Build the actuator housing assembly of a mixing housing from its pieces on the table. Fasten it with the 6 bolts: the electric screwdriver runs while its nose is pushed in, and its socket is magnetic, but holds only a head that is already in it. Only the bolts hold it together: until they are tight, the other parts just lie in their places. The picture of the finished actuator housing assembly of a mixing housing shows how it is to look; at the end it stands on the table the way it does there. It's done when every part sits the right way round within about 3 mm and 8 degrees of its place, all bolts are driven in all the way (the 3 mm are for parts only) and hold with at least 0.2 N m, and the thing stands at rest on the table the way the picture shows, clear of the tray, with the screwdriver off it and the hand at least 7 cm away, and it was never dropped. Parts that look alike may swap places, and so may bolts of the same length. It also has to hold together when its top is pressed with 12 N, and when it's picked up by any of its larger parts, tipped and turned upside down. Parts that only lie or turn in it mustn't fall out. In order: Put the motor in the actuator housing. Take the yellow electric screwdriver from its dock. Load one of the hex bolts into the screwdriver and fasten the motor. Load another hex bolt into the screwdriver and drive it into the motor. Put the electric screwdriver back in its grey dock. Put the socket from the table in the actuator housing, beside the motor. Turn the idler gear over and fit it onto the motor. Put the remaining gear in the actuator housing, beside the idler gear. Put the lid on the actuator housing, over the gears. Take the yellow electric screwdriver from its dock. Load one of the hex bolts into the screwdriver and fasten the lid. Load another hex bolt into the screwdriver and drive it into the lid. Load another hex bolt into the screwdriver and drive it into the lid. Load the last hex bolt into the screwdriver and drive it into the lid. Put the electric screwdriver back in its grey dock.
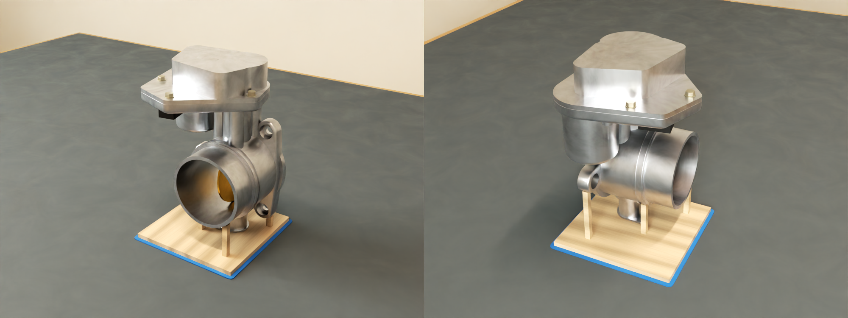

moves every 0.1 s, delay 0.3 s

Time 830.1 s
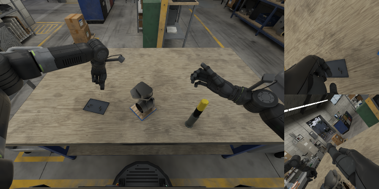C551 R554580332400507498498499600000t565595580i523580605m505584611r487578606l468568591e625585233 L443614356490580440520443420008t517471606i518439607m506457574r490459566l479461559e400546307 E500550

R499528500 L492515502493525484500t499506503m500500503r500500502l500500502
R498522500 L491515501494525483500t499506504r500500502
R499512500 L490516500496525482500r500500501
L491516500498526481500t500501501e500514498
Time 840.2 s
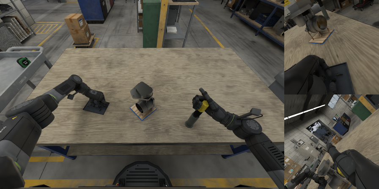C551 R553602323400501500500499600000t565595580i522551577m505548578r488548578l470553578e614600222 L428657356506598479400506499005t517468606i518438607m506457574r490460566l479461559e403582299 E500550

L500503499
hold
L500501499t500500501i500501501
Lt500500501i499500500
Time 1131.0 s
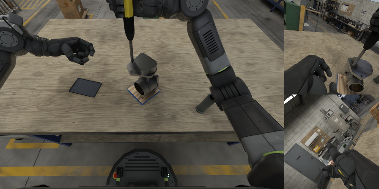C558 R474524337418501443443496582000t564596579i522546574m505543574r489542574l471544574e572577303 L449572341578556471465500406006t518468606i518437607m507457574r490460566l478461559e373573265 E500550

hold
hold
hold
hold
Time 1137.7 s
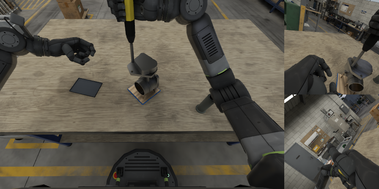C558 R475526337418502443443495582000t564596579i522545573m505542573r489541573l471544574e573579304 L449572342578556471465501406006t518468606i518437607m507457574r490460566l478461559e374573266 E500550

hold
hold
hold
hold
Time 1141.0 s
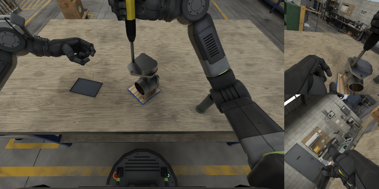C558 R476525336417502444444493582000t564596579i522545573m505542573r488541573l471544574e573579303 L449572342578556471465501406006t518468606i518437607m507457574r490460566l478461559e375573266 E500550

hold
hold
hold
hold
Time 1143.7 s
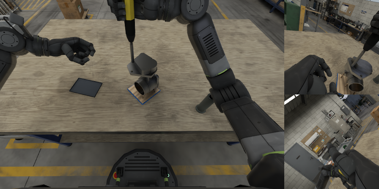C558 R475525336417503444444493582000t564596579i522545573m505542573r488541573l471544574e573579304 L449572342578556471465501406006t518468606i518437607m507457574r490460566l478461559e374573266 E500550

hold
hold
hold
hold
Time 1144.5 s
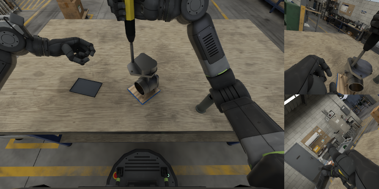C558 R475525336417503444444493582000t564596579i522545573m505542573r488541573l471544574e573579304 L449572342578556471465501406006t518468606i518437607m507457574r490460566l478461559e374573266 E500550

hold
hold
hold
hold
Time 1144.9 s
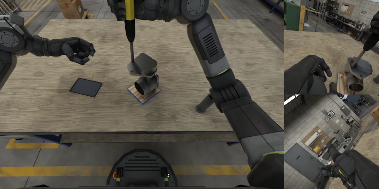C558 R475525336417503444444493582000t564596579i522545573m505542573r488541573l471544574e573579304 L449572342578556471465501406006t518468606i518437607m507457574r490460566l478461559e374573266 E500550

hold
hold
hold
hold
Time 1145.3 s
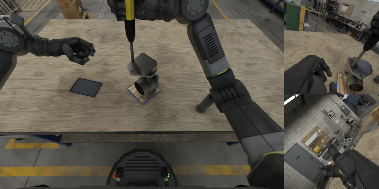C558 R475525336417503444444493582000t564596579i522545573m505542573r488541573l471544574e573579304 L449572342578556471465501406006t518468606i518437607m507457574r490460566l478461559e374573266 E500550

hold
hold
hold
hold
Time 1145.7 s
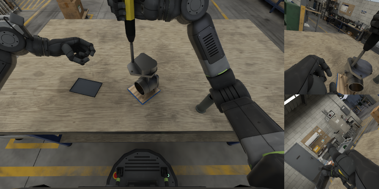C558 R475525336417503444444493582000t564596579i522545573m505542573r488541573l471544574e573579304 L449572342578556471465501406006t518468606i518437607m507457574r490460566l478461559e374573266 E500550

hold
hold
hold
hold
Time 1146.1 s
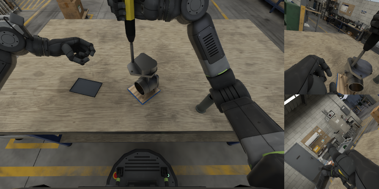C558 R475525336417503444444493582000t564596579i522545573m505542573r488541573l471544574e573579304 L449572342578556471465501406006t518468606i518437607m507457574r490460566l478461559e374573266 E500550

hold
hold
hold
hold
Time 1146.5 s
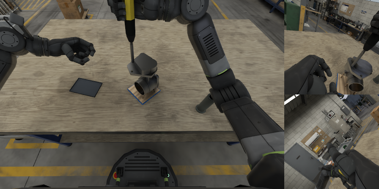C558 R475525336417503444444493582000t564596579i522545573m505542573r488541573l471544574e573579304 L449572342578556471465501406006t518468606i518437607m507457574r490460566l478461559e374573266 E500550

hold
hold
hold
hold
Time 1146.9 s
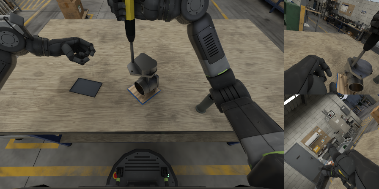C558 R475525336417503444444493582000t564596579i522545573m505542573r488541573l471544574e573579304 L449572342578556471465501406006t518468606i518437607m507457574r490460566l478461559e374573266 E500550

hold
R502501502 L502500501
L502501501
Re499497495 Le501496497
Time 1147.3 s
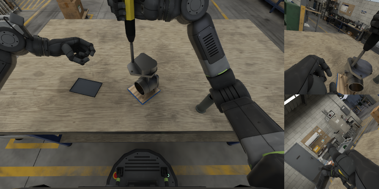C558 R475525336417503444444493582000t564596579i522545573m505542573r488541573l471544574e573579304 L449572342578556471465501406006t518468606i518437607m507457574r490460566l478461559e374573266 E500550

R502501502500500499500e499495492 Le502492495
Re498492488 Le504489494
Re498489486 Le505488493
R501500498e499489486 Le506488493
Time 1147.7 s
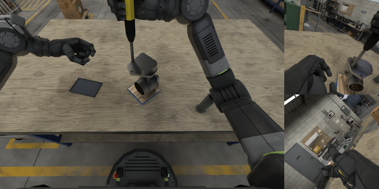C558 R475526336417502444444494582000t564596579i522545573m505542573r488541573l471544574e573579303 L449573342578556471465500406006t518468606i518437607m507457574r490460566l478461559e374573266 E500550

Re498485483 Le507484492
Re498486484 Le507485493
Re499485485 L501502499e507485494
Re499485486 Le507485495
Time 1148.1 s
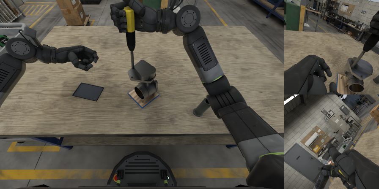C556 R475535341417502444444494583000t564596579i522545573m505542573r488541573l471544574e572585302 L448581346578555471465501406006t518468606i518437607m507457574r490460566l478461559e375577267 E500550

Re498483485 Le508484494
Re497480482 Le510481494
R502499498e496481483 L501500498e510483494
Re497482485 Le510484495
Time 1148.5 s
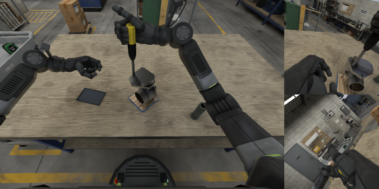C554 R475543344417502444444494582000t564596579i522545573m505542573r488541573l471544574e571588301 L448590350578555471465501406006t518468606i518437607m507457574r490460566l478461559e377579269 E500550

Re497483487 L501499499e509486496
R502498500e498485490 Le508487497
Re498488493
R501498499e499491496 L501499499
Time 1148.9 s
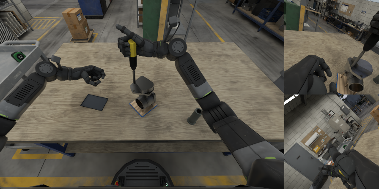C552 R475553348417502444444494582000t564596579i522545573m505542573r488541573l471544574e570594301 L448600353578555471465500406006t518468606i518437607m507457574r490460566l478461559e379585271 E500550

hold
hold
hold
hold
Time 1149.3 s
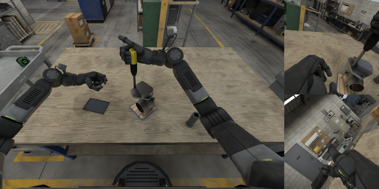C551 R475560350417502444444494582000t564596579i522545573m505542573r488541573l471544574e569597299 L448607355578555471465500406006t518468606i518437607m507457574r490460566l478461559e381587272 E500550

L501497499
hold
hold
hold
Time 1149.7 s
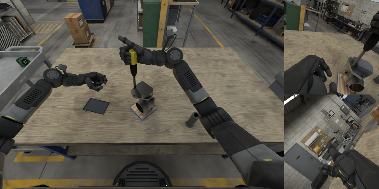C551 R475560350417502444444494582000t564596579i522545573m505542573r488541573l471544574e569596299 L448607355578556471465500406006t518468606i518437607m507457574r490460566l478461559e381587272 E500550

hold
hold
hold
hold
hold
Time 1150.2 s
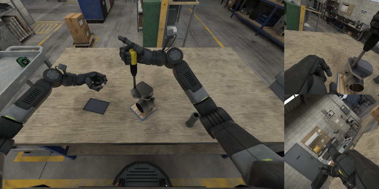C551 R475560350417502444444494582000t564596579i522545573m505542573r488541573l471544574e569596299 L448606355578556471465500406006t518468606i518437607m507457574r490460566l478461559e381587272 E500550

hold
hold
hold
hold
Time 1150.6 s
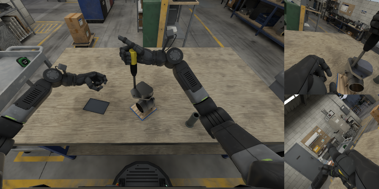C551 R475560350417502444444494582000t564596579i522545573m505542573r488541573l471544574e569596299 L448606355578556471465500406006t518468606i518437607m507457574r490460566l478461559e381587272 E500550

hold
hold
hold
hold
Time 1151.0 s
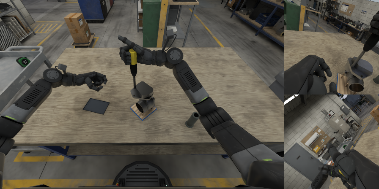C551 R475560349417502444444494582000t564596579i522545573m505542573r488541573l471544574e569596299 L448606355578556471465500406006t518468606i518437607m507457574r490460566l478461559e381587272 E500550

hold
hold
hold
hold
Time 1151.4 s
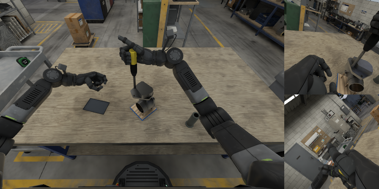C551 R475560349417502444444494582000t564596579i522545573m505542573r488541573l471544574e569596299 L448606355578556471465500406006t518468606i518437607m507457574r490460566l478461559e381587272 E500550

hold
hold
hold
hold
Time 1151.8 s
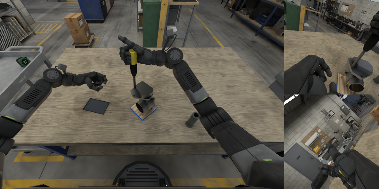C551 R475560349417502444444494582000t564596579i522545573m505542573r488541573l471544574e569596299 L448606355578556471465500406006t518468606i518437607m507457574r490460566l478461559e381587272 E500550

hold
hold
hold
hold
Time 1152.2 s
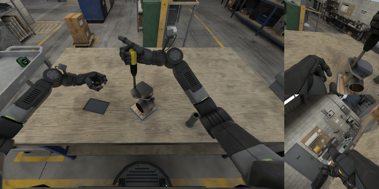C551 R475560349417502444444494582000t564596579i522545573m505542573r488541573l471544574e569596299 L448606355578556471465500406006t518468606i518437607m507457574r490460566l478461559e381587272 E500550

hold
hold
hold
hold
hold
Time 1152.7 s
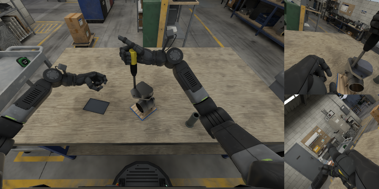C551 R475560349417502444444494582000t564596579i522545573m505542573r488541573l471544574e569596299 L448606355578556471465500406006t518468606i518437607m507457574r490460566l478461559e381587272 E500550

hold
hold
hold
hold
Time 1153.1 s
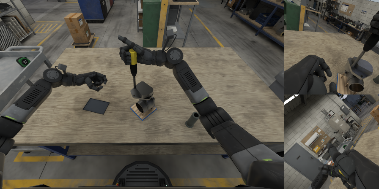C551 R475560349417502444444494582000t564596579i522545573m505542573r488541573l471544574e569596299 L448606355578556471465500406006t518468606i518437607m507457574r490460566l478461559e381587272 E500550

hold
hold
hold
hold
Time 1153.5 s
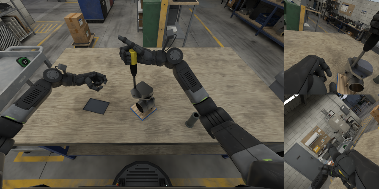C551 R475560349417502444444494582000t564596579i522545573m505542573r488541573l471544574e569596299 L448606355578556471465500406006t518468606i518437607m507457574r490460566l478461559e381587272 E500550

hold
hold
hold
hold
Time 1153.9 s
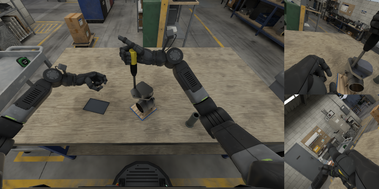C551 R475560349417502444444494582000t564596579i522545573m505542573r488541573l471544574e569596299 L448606355578556471465500406006t518468606i518437607m507457574r490460566l478461559e381587272 E500550

hold
hold
hold
hold
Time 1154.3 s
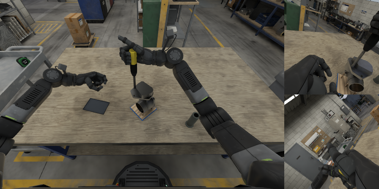C551 R475560349417502444444494582000t564596579i522545573m505542573r488541573l471544574e569596299 L448606355578556471465500406006t518468606i518437607m507457574r490460566l478461559e381587272 E500550

hold
hold
hold
hold
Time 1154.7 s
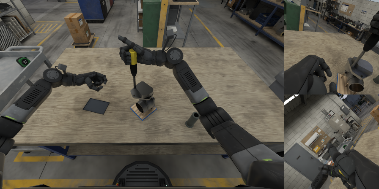C551 R475560349417502444444494582000t564596579i522545573m505542573r488541573l471544574e569596299 L448606355578556471465500406006t518468606i518437607m507457574r490460566l478461559e381587272 E500550

hold
hold
hold
R501500499
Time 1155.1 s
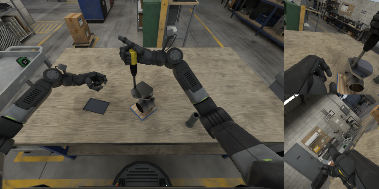C551 R475560349417502444444494582000t564596579i522545573m505542573r488541573l471544574e569596299 L448606355578556471465500406006t518468606i518437607m507457574r490460566l478461559e381587272 E500550

R501503498
R501506498
R501508498501500499500
hold
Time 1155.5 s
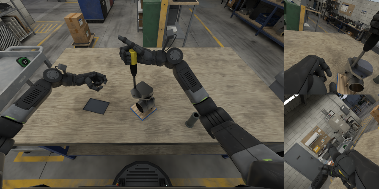C551 R475560349417502444444494582000t564596579i522545573m505542573r488541573l471544574e569597299 L448606355578556471465500406006t518468606i518437607m507457574r490460566l478461559e381587272 E500550

hold
R502505500
hold
R502505500
